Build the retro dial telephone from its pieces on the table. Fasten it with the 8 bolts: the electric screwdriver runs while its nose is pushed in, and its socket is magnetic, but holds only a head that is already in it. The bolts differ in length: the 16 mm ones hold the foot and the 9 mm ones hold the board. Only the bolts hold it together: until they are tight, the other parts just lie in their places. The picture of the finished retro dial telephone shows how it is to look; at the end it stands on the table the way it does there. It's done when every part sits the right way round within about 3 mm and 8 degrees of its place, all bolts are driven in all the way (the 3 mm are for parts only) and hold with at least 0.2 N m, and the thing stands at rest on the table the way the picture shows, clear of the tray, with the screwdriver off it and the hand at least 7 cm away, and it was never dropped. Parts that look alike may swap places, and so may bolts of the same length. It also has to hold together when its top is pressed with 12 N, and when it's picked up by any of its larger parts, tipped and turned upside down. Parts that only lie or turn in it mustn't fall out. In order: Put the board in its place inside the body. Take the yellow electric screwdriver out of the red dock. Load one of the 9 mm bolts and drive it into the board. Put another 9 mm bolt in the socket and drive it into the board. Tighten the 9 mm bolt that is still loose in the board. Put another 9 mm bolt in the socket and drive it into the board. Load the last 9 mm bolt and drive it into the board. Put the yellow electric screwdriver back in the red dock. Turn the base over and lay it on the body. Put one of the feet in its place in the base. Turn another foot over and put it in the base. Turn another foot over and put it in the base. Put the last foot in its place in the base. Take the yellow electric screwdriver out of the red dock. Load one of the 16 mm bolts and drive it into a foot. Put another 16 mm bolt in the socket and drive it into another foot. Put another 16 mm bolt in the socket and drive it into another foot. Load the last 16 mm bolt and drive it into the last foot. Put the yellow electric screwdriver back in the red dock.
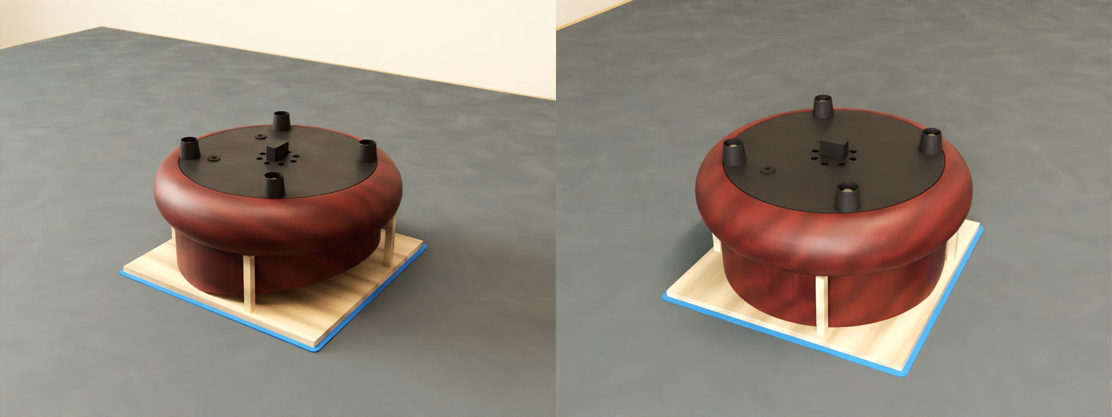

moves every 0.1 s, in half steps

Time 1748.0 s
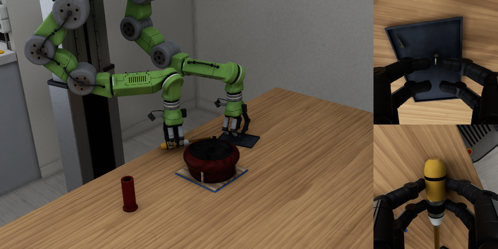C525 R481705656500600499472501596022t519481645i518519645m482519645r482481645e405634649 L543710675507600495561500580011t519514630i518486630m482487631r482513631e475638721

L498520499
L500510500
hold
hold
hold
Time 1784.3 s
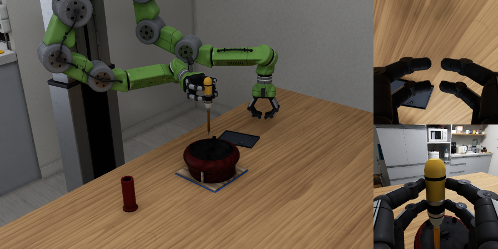C525 R513645632543500410410499457022t519481645i518519645m482519645r482481645e418635655 L571700694498600492597500475012t518514630i518486630m482487630r482513630e498633721

Ri501461477m501460476r501540476
Ri501461477m501460476r501540476
Ri501461477m501460476r501540476
Ri501461477m501460476r501540476
Ri501461477m501460476r501540476
Ri501461477m501460476r501540476
Ri501461477m501460476r501540476
Ri501461477m501460476r501540476
Ri501461477m501460476r501540476
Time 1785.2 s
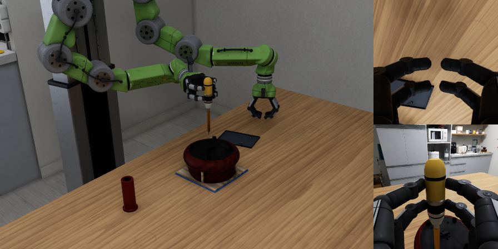C525 R513645632543500410410499457022t519481645i518519645m482519645r482481645e418635655 L571700694498600492597500475012t518514630i518486630m482487630r482513630e498633721

Ri501461477m501460476r501540476
Ri501461477m501460476r501540476
Ri501461477m501460476r501540476
Ri501461477m501460476r501540476
Ri501461477m501460476r501540476
Ri501461477m501460476r501540476
Ri501461477m501460476r501540476
Ri501461477m501460476r501540476
Ri501461477m501460476r501540476
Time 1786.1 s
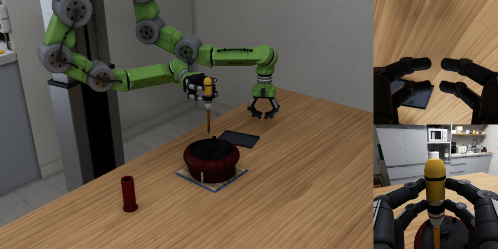C525 R513645632543500410410499457022t519481645i518519645m482519645r482481645e418635655 L571700694498600492597500475012t518514630i518486630m482487630r482513630e498633721

Ri501461477m501460476r501540476
Ri501461477m501460476r501540476
Ri501461477m501460476r501540476
Ri501461477m501460476r501540476
Ri501461477m501460476r501540476
Ri501461477m501460476r501540476
Ri501461477m501460476r501540476
Ri501461477m501460476r501540476
Ri501461477m501460476r501540476
Ri501461477m501460476r501540476
Ri501461477m501460476r501540476
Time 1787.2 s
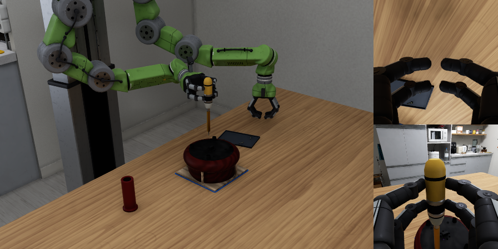C525 R513645632543500410410499457022t519481645i518519645m482519645r482481645e418635655 L571700694498600492597500475012t518514630i518486630m482487630r482513630e498633721

Ri501461477m501460476r501540476
Ri501461477m501460476r501540476
Ri501461477m501460476r501540476
Ri501461477m501460476r501540476
Ri501461477m501460476r501540476
Ri501461477m501460476r501540476
Ri501461477m501460476r501540476
Ri501461477m501460476r501540476
Ri501461477m501460476r501540476
Ri501461477m501460476r501540476
Ri501461477m501460476r501540476
Ri501461477m501460476r501540476
Ri501461477m501460476r501540476
Ri501461477m501460476r501540476
Ri501461477m501460476r501540476
Ri501461477m501460476r501540476
Ri501461477m501460476r501540476
Ri501461477m501460476r501540476
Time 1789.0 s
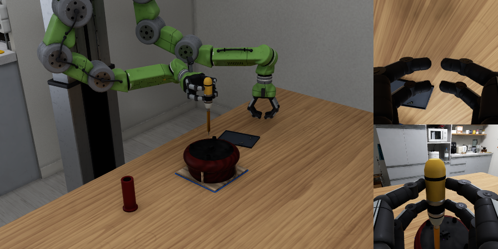C525 R513645632543500410410499457022t519481645i518519645m482519645r482481645e418635655 L571700694498600492597500475012t518514630i518486630m482487630r482513630e498633721

Ri501461477m501460476r501540476
Ri501461477m501460476r501540476
Ri501461477m501460476r501540476
Ri501461477m501460476r501540476
Ri501461477m501460476r501540476
Ri501461477m501460476r501540476
Ri501461477m501460476r501540476
Ri501461477m501460476r501540476
Ri501461477m501460476r501540476
Ri501461477m501460476r501540476
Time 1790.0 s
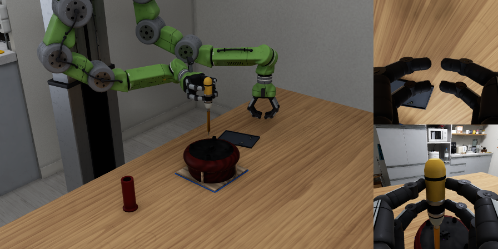C525 R513645632543500410410499457022t519481645i518519645m482519645r482481645e418635655 L571700694498600492597500475012t518514630i518486630m482487630r482513630e498633721

Ri501461477m501460476r501540476
Ri501461477m501460476r501540476
Ri501461477m501460476r501540476
Ri501461477m501460476r501540476
Ri501461477m501460476r501540476
Ri501461477m501460476r501540476
Ri501461477m501460476r501540476
Ri501461477m501460476r501540476
Ri501461477m501460476r501540476
Ri501461477m501460476r501540476
Ri501461477m501460476r501540476
Ri501461477m501460476r501540476
Ri501461477m501460476r501540476
Ri501461477m501460476r501540476
Ri501461477m501460476r501540476
Ri501461477m501460476r501540476
Ri501461477m501460476r501540476
Ri501461477m501460476r501540476
Ri501461477m501460476r501540476
Ri501461477m501460476r501540476
Ri501461477m501460476r501540476
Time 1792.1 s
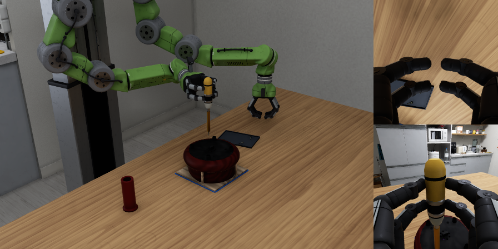C525 R513645632543500410410499457022t519481645i518519645m482519645r482481645e418635655 L571700694498600492597500475012t518514630i518486630m482487630r482513630e498633721

Ri501461477m501460476r501540476
Ri501461477m501460476r501540476
Ri501461477m501460476r501540476
Ri501461477m501460476r501540476
Ri501461477m501460476r501540476
Ri501461477m501460476r501540476
Ri501461477m501460476r501540476
Ri501461477m501460476r501540476
Ri501461477m501460476r501540476
Ri501461477m501460476r501540476
Ri501461477m501460476r501540476
Ri501461477m501460476r501540476
Ri501461477m501460476r501540476
Ri501461477m501460476r501540476
Ri501461477m501460476r501540476
Ri501461477m501460476r501540476
Ri501461477m501460476r501540476
Ri501461477m501460476r501540476
Ri501461477m501460476r501540476
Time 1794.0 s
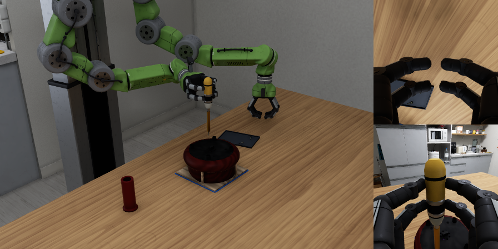C525 R513645632543500410410499457022t519481645i518519645m482519645r482481645e418635655 L571700694498600492597500475012t518514630i518486630m482487630r482513630e498633721

Ri501461477m501460476r501540476
Ri501461477m501460476r501540476
Ri501461477m501460476r501540476
Ri501461477m501460476r501540476
Ri501461477m501460476r501540476
Ri501461477m501460476r501540476
Ri501461477m501460476r501540476
Ri501461477m501460476r501540476
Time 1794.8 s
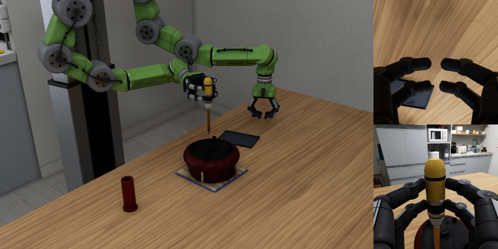C525 R513645632543500410410499457022t519481645i518519645m482519645r482481645e418635655 L571700694498600492597500475012t518514630i518486630m482487630r482513630e498633721

Ri501461477m501460476r501540476
Ri501461477m501460476r501540476
Ri501461477m501460476r501540476
Ri501461477m501460476r501540476
Ri501461477m501460476r501540476
Ri501461477m501460476r501540476
Ri501461477m501460476r501540476
Ri501461477m501460476r501540476
Ri501461477m501460476r501540476
Ri501461477m501460476r501540476
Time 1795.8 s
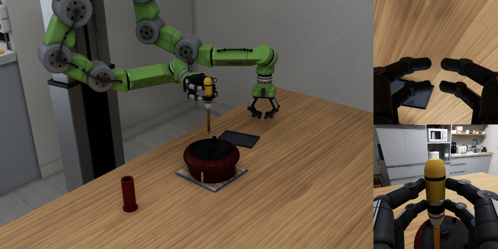C525 R513645632543500410410499457022t519481645i518519645m482519645r482481645e418635655 L571700694498600492597500475012t518514630i518486630m482487630r482513630e498633721

Ri501461477m501460476r501540476
Ri501461477m501460476r501540476
Ri501461477m501460476r501540476
Ri501461477m501460476r501540476
Ri501461477m501460476r501540476
Ri501461477m501460476r501540476
Ri501461477m501460476r501540476
Ri501461477m501460476r501540476
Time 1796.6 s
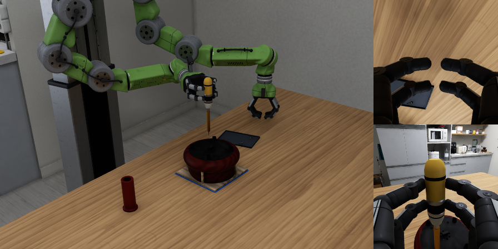C525 R513645632543500410410499457022t519481645i518519645m482519645r482481645e418635655 L571700694498600492597500475012t518514630i518486630m482487630r482513630e498633721

Ri501461477m501460476r501540476
Ri501461477m501460476r501540476
Ri501461477m501460476r501540476
Ri501461477m501460476r501540476
Ri501461477m501460476r501540476
Ri501461477m501460476r501540476
Ri501461477m501460476r501540476
Ri501461477m501460476r501540476
Ri501461477m501460476r501540476
Ri501461477m501460476r501540476
Ri501461477m501460476r501540476
Ri501461477m501460476r501540476
Ri501461477m501460476r501540476
Ri501461477m501460476r501540476
Ri501461477m501460476r501540476
Ri501461477m501460476r501540476
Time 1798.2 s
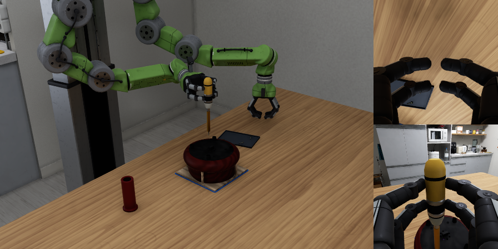C525 R513645632543500410410499457022t519481645i518519645m482519645r482481645e418635655 L571700694498600492597500475012t518514630i518486630m482487630r482513630e498633721

Ri501461477m501460476r501540476
Ri501461477m501460476r501540476
Ri501461477m501460476r501540476
Ri501461477m501460476r501540476
Ri501461477m501460476r501540476
Ri501461477m501460476r501540476
Ri501461477m501460476r501540476
Ri501461477m501460476r501540476
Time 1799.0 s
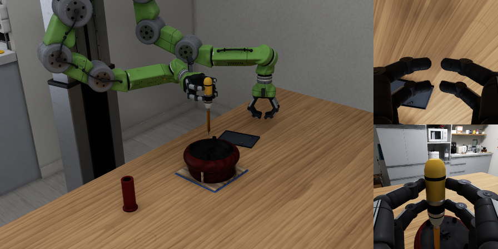C525 R513645632543500410410499457022t519481645i518519645m482519645r482481645e418635655 L571700694498600492597500475012t518514630i518486630m482487630r482513630e498633721

Ri501461477m501460476r501540476
Ri501461477m501460476r501540476
Ri501461477m501460476r501540476
Ri501461477m501460476r501540476
Ri501461477m501460476r501540476
Ri501461477m501460476r501540476
Ri501461477m501460476r501540476
Ri501461477m501460476r501540476
Ri501461477m501460476r501540476
Ri501461477m501460476r501540476
Ri501461477m501460476r501540476
Ri501461477m501460476r501540476
Ri501461477m501460476r501540476
Ri501461477m501460476r501540476
Ri501461477m501460476r501540476
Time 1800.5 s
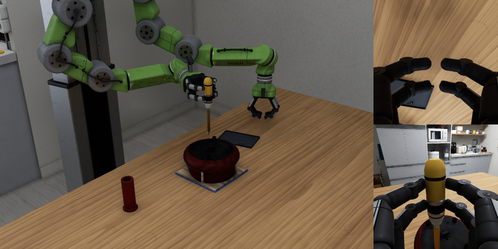C525 R513645632543500410410499457022t519481645i518519645m482519645r482481645e418635655 L571700694498600492597500475012t518514630i518486630m482487630r482513630e498633721

Ri501461477m501460476r501540476
Ri501461477m501460476r501540476
Ri501461477m501460476r501540476
Ri501461477m501460476r501540476
Ri501461477m501460476r501540476
Ri501461477m501460476r501540476
Ri501461477m501460476r501540476
Ri501461477m501460476r501540476
Ri501461477m501460476r501540476
Ri501461477m501460476r501540476
Ri501461477m501460476r501540476
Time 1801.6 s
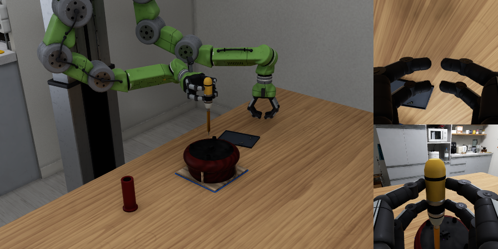C525 R513645632543500410410499457022t519481645i518519645m482519645r482481645e418635655 L571700694498600492597500475012t518514630i518486630m482487630r482513630e498633721

Ri501461477m501460476r501540476
Ri501461477m501460476r501540476
Ri501461477m501460476r501540476
Ri501461477m501460476r501540476
Ri501461477m501460476r501540476
Ri501461477m501460476r501540476
Ri501461477m501460476r501540476
Ri501461477m501460476r501540476
Ri501461477m501460476r501540476
Ri501461477m501460476r501540476
Ri501461477m501460476r501540476
Ri501461477m501460476r501540476
Ri501461477m501460476r501540476
Ri501461477m501460476r501540476
Ri501461477m501460476r501540476
Ri501461477m501460476r501540476
Ri501461477m501460476r501540476
Ri501461477m501460476r501540476
Ri501461477m501460476r501540476
Ri501461477m501460476r501540476
Ri501461477m501460476r501540476
Ri501461477m501460476r501540476
Ri501461477m501460476r501540476
Ri501461477m501460476r501540476
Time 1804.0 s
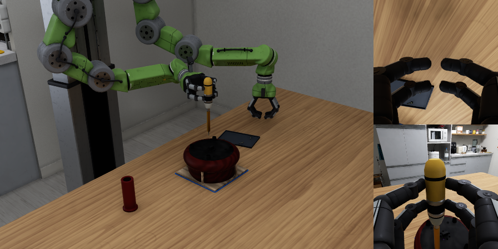C525 R513645632543500410410499457022t519481645i518519645m482519645r482481645e418635655 L571700694498600492597500475012t518514630i518486630m482487630r482513630e498633721

Ri501461477m501460476r501540476
Ri501461477m501460476r501540476
Ri501461477m501460476r501540476
Ri501461477m501460476r501540476
Ri501461477m501460476r501540476
Ri501461477m501460476r501540476
Ri501461477m501460476r501540476
Ri501461477m501460476r501540476
Ri501461477m501460476r501540476
Ri501461477m501460476r501540476
Ri501461477m501460476r501540476
Ri501461477m501460476r501540476
Ri501461477m501460476r501540476
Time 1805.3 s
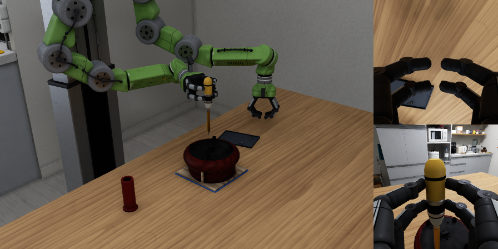C525 R513645632543500410410499457022t519481645i518519645m482519645r482481645e418635655 L571700694498600492597500475012t518514630i518486630m482487630r482513630e498633721

Ri501461477m501460476r501540476
Ri501461477m501460476r501540476
Ri501461477m501460476r501540476
Ri501461477m501460476r501540476
Ri501461477m501460476r501540476
Ri501461477m501460476r501540476
Ri501461477m501460476r501540476
Ri501461477m501460476r501540476
Ri501461477m501460476r501540476
Ri501461477m501460476r501540476
Ri501461477m501460476r501540476
Ri501461477m501460476r501540476
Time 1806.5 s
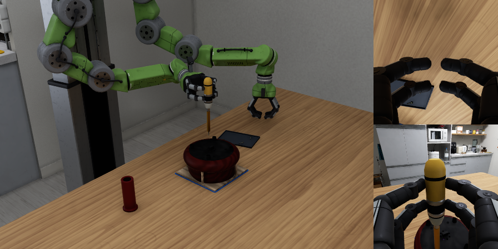C525 R513645632543500410410499457022t519481645i518519645m482519645r482481645e418635655 L571700694498600492597500475012t518514630i518486630m482487630r482513630e498633721

Ri501461477m501460476r501540476
Ri501461477m501460476r501540476
Ri501461477m501460476r501540476
Ri501461477m501460476r501540476
Ri501461477m501460476r501540476
Ri501461477m501460476r501540476
Ri501461477m501460476r501540476
Ri501461477m501460476r501540476
Ri501461477m501460476r501540476
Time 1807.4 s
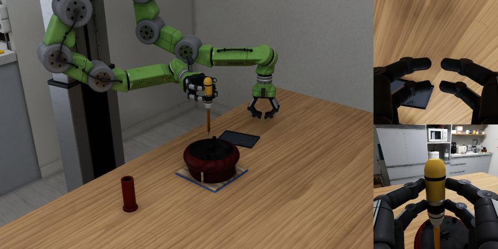C525 R513645632543500410410499457022t519481645i518519645m482519645r482481645e418635655 L571700694498600492597500475012t518514630i518486630m482487630r482513630e498633721

Ri501461477m501460476r501540476
Ri501461477m501460476r501540476
Ri501461477m501460476r501540476
Ri501461477m501460476r501540476
Ri501461477m501460476r501540476
Ri501461477m501460476r501540476
Ri501461477m501460476r501540476
Ri501460477m501460476r501540476
Ri501460477m501460476r501540476
Ri501461477m501460476r501540476
Ri501461477m501460476r501540476
Ri501461477m501460476r501540476
Ri501461477m501460476r501540476
Ri501461477m501460476r501540476
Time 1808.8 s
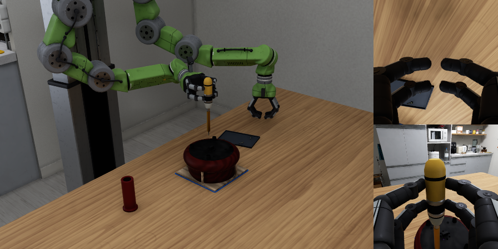C525 R513645632543500410410499457022t519481645i518519645m482519645r482481645e418635655 L571700694498600492597500475012t518514630i518486630m482487630r482513630e498633721

Ri501461477m501460476r501540476
Ri501461477m501460476r501540476
Ri501461477m501460476r501540476
Ri501461477m501460476r501540476
Ri501461477m501460476r501540476
Ri501461477m501460476r501540476
Ri501461477m501460476r501540476
Ri501461477m501460476r501540476
Ri501461477m501460476r501540476
Ri501461477m501460476r501540476
Ri501461477m501460476r501540476
Ri501461477m501460476r501540476
Ri501461477m501460476r501540476
Ri501461477m501460476r501540476
Ri501461477m501460476r501540476
Ri501461477m501460476r501540476
Ri501461477m501460476r501540476
Ri501461477m501460476r501540476
Ri501461477m501460476r501540476
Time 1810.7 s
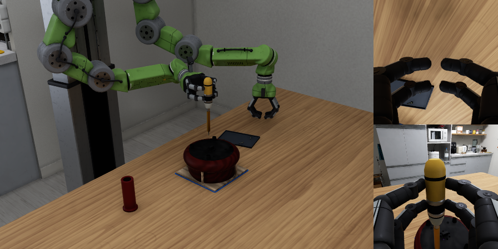C525 R513645632543500410410499457022t519481645i518519645m482519645r482481645e418635655 L571700694498600492597500475012t518514630i518486630m482487630r482513630e498633721

Ri501461477m501460476r501540476
Ri501461477m501460476r501540476
Ri501461477m501460476r501540476
Ri501461477m501460476r501540476
Ri501461477m501460476r501540476
Ri501461477m501460476r501540476
Ri501461477m501460476r501540476
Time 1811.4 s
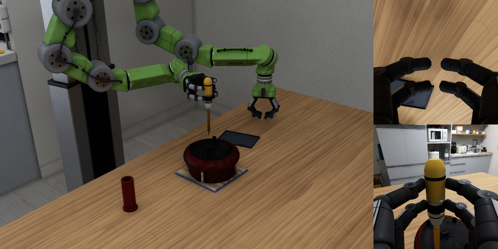C525 R513645632543500410410499457022t519481645i518519645m482519645r482481645e418635655 L571700694498600492597500475012t518514630i518486630m482487630r482513630e498633721

Ri501461477m501460476r501540476
Ri501461477m501460476r501540476
Ri501461477m501460476r501540476
Ri501461477m501460476r501540476
Ri501461477m501460476r501540476
Ri501461477m501460476r501540476
Ri501461477m501460476r501540476
Ri501461477m501460476r501540476
Ri501461477m501460476r501540476
Ri501461477m501460476r501540476
Ri501461477m501460476r501540476
Ri501461477m501460476r501540476
Ri501461477m501460476r501540476
Ri501461477m501460476r501540476
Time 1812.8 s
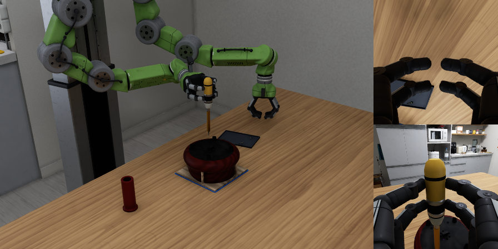C525 R513645632543500410410499457022t519481645i518519645m482519645r482481645e418635655 L571700694498600492597500475012t518514630i518486630m482487630r482513630e498633721

Ri501461477m501460476r501540476
Ri501461477m501460476r501540476
Ri501461477m501460476r501540476
Ri501461477m501460476r501540476
Ri501461477m501460476r501540476
Ri501461477m501460476r501540476
Ri501461477m501460476r501540476
Ri501461477m501460476r501540476
Ri501461477m501460476r501540476
Ri501461477m501460476r501540476
Ri501461477m501460476r501540476
Ri501461477m501460476r501540476
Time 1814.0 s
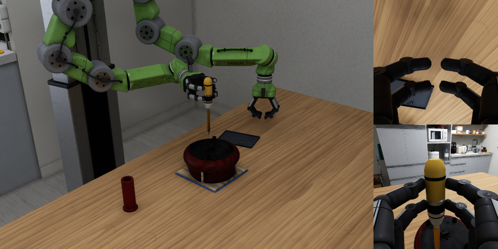C525 R513645632543500410410499457022t519481645i518519645m482519645r482481645e418635655 L571700694498600492597500475012t518514630i518486630m482487630r482513630e498633721

Ri501461477m501460476r501540476
Ri501461477m501460476r501540476
Ri501461477m501460476r501540476
Ri501461477m501460476r501540476
Ri501461477m501460476r501540476
Ri501461477m501460476r501540476
Ri501461477m501460476r501540476
Ri501461477m501460476r501540476
Ri501461477m501460476r501540476
Ri501461477m501460476r501540476
Ri501461477m501460476r501540476
Ri501461477m501460476r501540476
Ri501461477m501460476r501540476
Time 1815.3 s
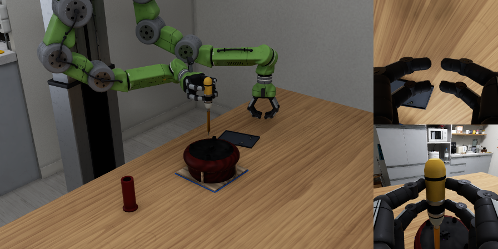C525 R513645632543500410410499457022t519481645i518519645m482519645r482481645e418635655 L571700694498600492597500475012t518514630i518486630m482487630r482513630e498633721

Ri501461477m501460476r501540476
Ri501461477m501460476r501540476
Ri501461477m501460476r501540476
Ri501461477m501460476r501540476
Ri501461477m501460476r501540476
Ri501461477m501460476r501540476
Ri501461477m501460476r501540476
Ri501461477m501460476r501540476
Ri501461477m501460476r501540476
Ri501461477m501460476r501540476
Ri501461477m501460476r501540476
Ri501461477m501460476r501540476
Ri501461477m501460476r501540476
Ri501461477m501460476r501540476
Ri501461477m501460476r501540476
Ri501461477m501460476r501540476
Ri501461477m501460476r501540476
Ri501461477m501460476r501540476
Ri501461477m501460476r501540476
Ri501461477m501460476r501540476
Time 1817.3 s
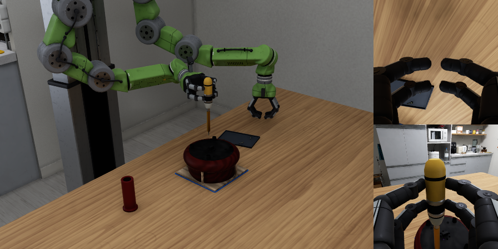C525 R513645632543500410410499457022t519481645i518519645m482519645r482481645e418635655 L571700694498600492597500475012t518514630i518486630m482487630r482513630e498633721

Ri501461477m501460476r501540476
Ri501461477m501460476r501540476
Ri501461477m501460476r501540476
Ri501461477m501460476r501540476
Ri501461477m501460476r501540476
Ri501461477m501460476r501540476
Ri501461477m501460476r501540476
Ri501461477m501460476r501540476
Ri501461477m501460476r501540476
